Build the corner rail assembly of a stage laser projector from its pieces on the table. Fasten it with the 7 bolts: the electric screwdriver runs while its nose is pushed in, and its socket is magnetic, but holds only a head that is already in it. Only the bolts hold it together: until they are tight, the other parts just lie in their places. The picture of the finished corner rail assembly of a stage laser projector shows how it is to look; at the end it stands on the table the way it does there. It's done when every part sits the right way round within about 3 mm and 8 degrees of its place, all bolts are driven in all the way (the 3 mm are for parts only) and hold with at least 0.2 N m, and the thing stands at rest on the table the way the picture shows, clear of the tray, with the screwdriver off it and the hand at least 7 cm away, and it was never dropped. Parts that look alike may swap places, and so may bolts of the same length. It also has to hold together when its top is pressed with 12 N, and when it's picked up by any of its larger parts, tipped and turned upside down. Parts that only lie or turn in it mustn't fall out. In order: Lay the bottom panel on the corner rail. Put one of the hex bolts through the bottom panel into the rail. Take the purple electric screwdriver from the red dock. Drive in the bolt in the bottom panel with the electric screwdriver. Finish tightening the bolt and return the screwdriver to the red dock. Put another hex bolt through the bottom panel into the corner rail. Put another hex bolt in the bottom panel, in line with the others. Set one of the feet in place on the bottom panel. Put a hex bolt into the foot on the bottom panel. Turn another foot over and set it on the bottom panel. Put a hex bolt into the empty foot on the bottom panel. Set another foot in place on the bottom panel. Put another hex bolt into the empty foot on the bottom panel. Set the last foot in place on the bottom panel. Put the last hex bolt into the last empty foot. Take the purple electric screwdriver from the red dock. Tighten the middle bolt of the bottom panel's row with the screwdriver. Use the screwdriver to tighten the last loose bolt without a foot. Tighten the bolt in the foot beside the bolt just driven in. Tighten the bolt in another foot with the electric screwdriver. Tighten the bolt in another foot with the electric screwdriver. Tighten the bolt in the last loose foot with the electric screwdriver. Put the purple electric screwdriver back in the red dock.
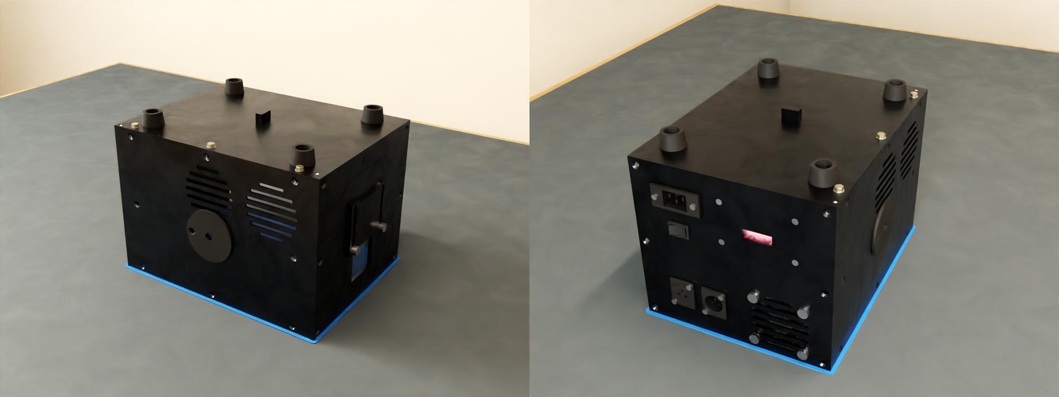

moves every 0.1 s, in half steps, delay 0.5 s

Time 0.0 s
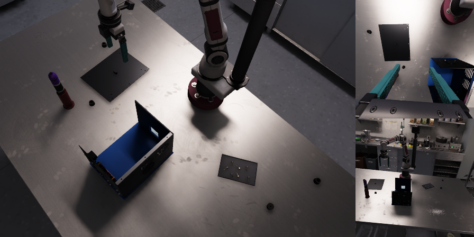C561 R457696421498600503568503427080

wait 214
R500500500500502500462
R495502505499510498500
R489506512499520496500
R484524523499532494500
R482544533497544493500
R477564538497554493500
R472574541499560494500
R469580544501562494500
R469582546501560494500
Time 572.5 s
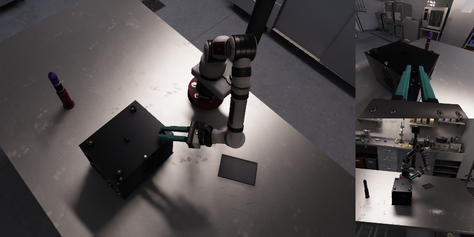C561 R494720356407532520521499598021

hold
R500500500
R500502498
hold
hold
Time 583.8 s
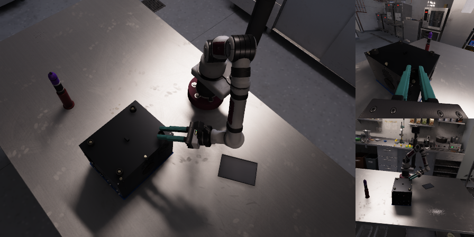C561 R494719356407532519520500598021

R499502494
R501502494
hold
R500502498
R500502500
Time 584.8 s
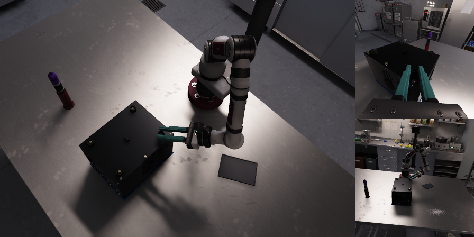C561 R494719356407532520521499598021

R498502500
R500502500
hold
hold
hold
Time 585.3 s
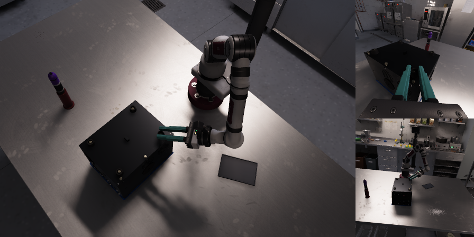C561 R493719356408533520521499598021

hold
hold
hold
hold
hold
hold
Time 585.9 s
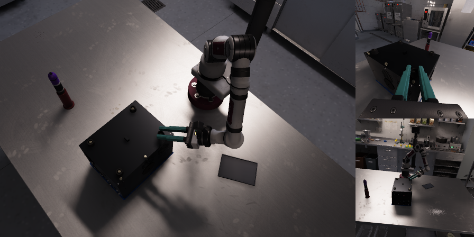C561 R494719356407532520521499598021

hold
hold
hold
hold
hold
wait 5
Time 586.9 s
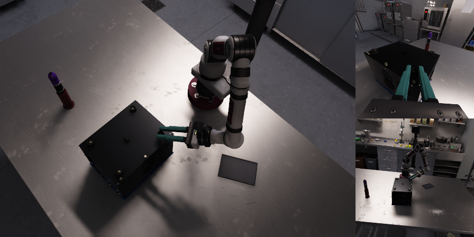C561 R494719356407532520521499598021

hold
hold
hold
hold
hold
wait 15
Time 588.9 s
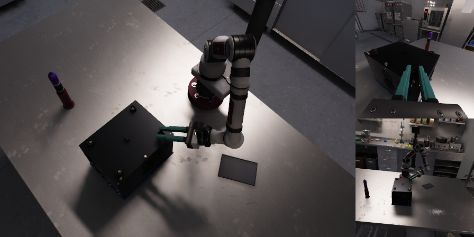C561 R494719356407532520521499598021

R500502500500500500514
R500502500500500500510
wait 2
R502496499
R509484496
R516472493
R518468494
R515472497
hold
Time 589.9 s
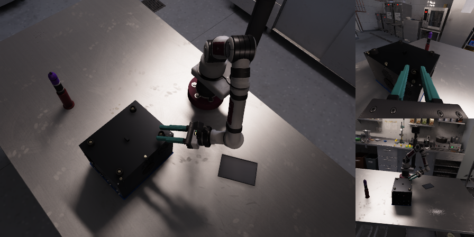C561 R494720356407532520521499598031

R502494500
hold
hold
hold
hold
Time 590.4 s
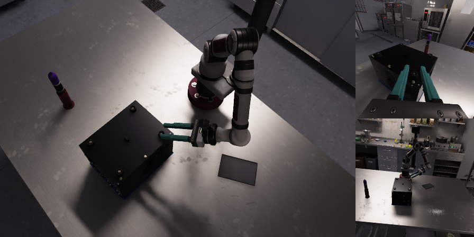C561 R497713355407532520520499598031

hold
hold
hold
hold
hold
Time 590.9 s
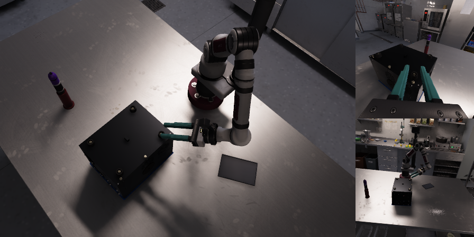C561 R497713355407532520521499598031

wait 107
R495494503500500500531
R486480509499502498500
R464474520499504496500
R437480532499506496500
R414490541499506496500
R405500543499506496500
R404508543497506495500
R406512541497506495500
R410514542499506498500
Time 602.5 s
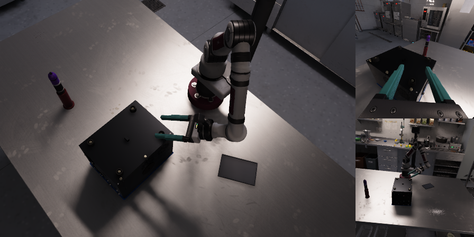C561 R490709359409535522523499597062

R414514541499506498500
R416516542499504496500
R416518544499504496500
R413518547499504498500
R410516549499504498500
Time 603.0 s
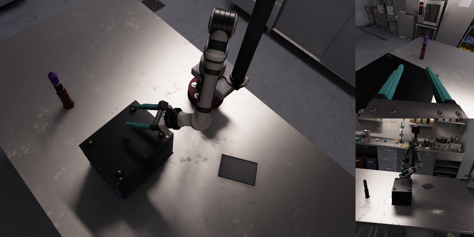C561 R465711370412539527529500596062

R411520553499504498500
R412524557
R414526560499502498500
R418526561499502498500
R420528559499502498500
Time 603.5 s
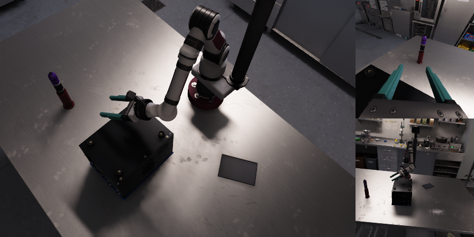C561 R442715381415543530533499594062

R421530557498502500500
R422534553500502500500
R427540548500502500500
R439540541
R459534527
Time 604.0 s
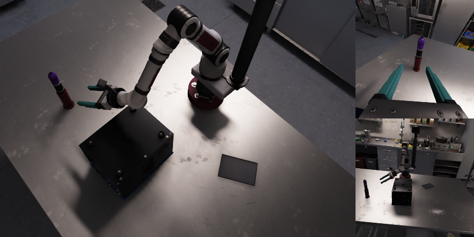C561 R420722397417546532536499593062

R478522513500500500500
R491510504
hold
hold
hold
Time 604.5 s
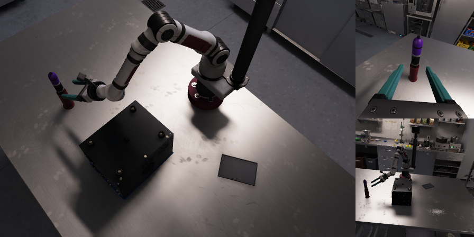C561 R404730407418546534538499593062

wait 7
R493502504
R484506508
R473508512
R464508514
R463506516
R466504515
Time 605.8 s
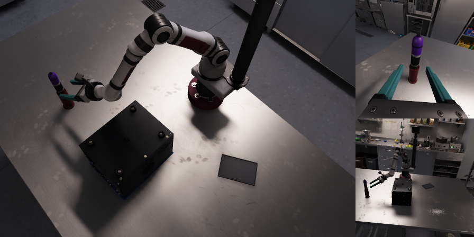C561 R402732408418546534538499593062

R470502513
R475500511
R484500508
R493500504
hold
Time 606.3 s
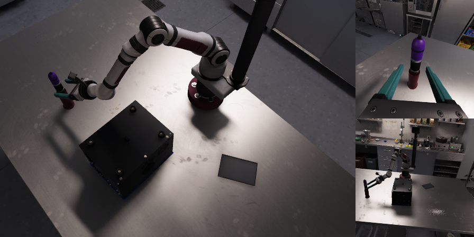C561 R394734412418547534538499592062

hold
hold
R500500500500500500460
R500500500500500500460
R500500500500500500460
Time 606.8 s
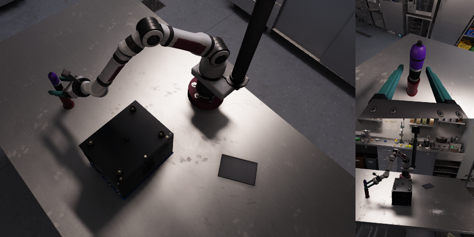C561 R389734414418547534538499593062

hold
R500500500500500500460
R500500500500500500467
hold
hold
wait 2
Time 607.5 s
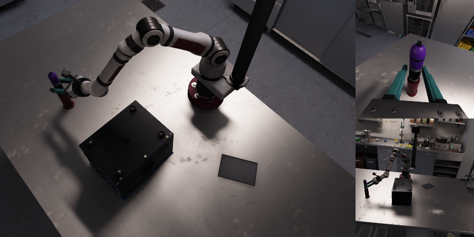C561 R389734414418546534538499593031

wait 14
R500492498
R503474497
R502450499
R500428500
R498412501
R500408502
R507410496
R523418479
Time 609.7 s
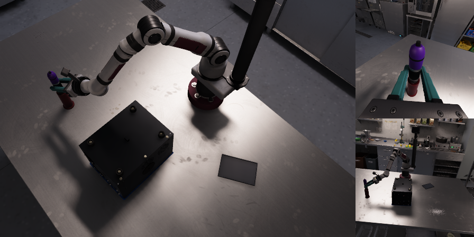C561 R390729414418547534538499593031

R539430458
R555450441
R564462431
R569470424
R572470422
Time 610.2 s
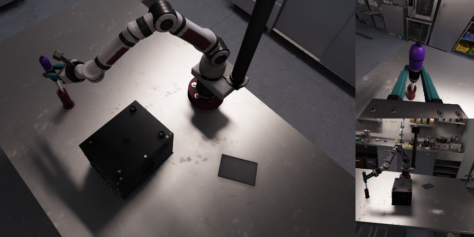C561 R391709413418546534538499593030

R573470425
R572472429
R574474429
R576476430
R580480431
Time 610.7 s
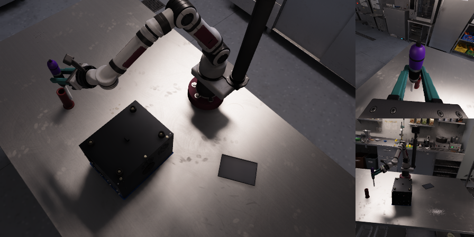C561 R409697395418546534538499593030

R580480432
R579480434500500500500
R579480436
R579482436
R577482436
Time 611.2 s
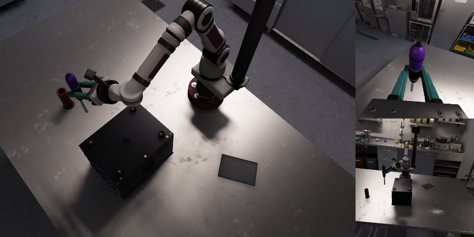C561 R429690377418546534538499593030

R577482434
R580482431
R580484431
R580488432
R577496436
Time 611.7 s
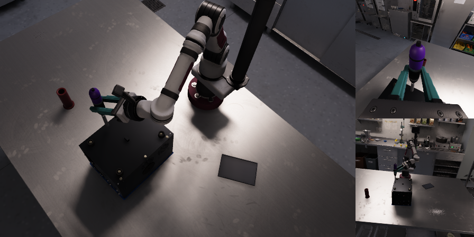C561 R450685360418546533538500593030

R567504444
R547514460
R526516477
R511510490500500502500
R503504497
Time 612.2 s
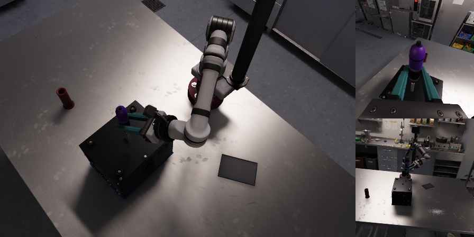C561 R471681343418547534538500593030

hold
hold
hold
hold
hold
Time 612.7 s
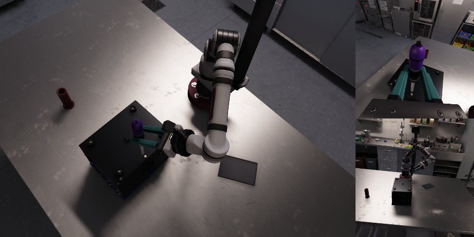C561 R478684338418546534538500593030

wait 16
R500500500
R504508499
R511514498
R513516497
R511514496
R504510499
R500506500
R500506500
R500506498
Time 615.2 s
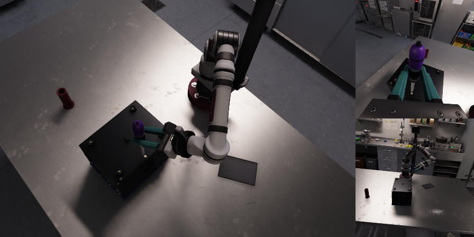C561 R479686337418546534538500593030

R500504498
R500506498
R500508500
R500508500
R500506500
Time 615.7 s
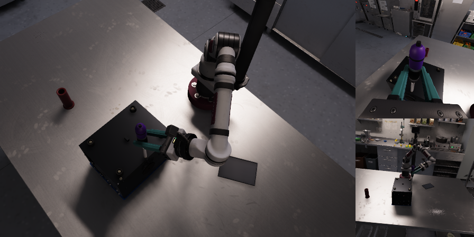C561 R480688337418546534538500593030

hold
R500502498
R499500498
hold
hold
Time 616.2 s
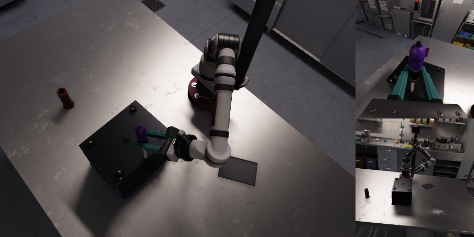C561 R480689337418546533538500593030

hold
hold
hold
hold
hold
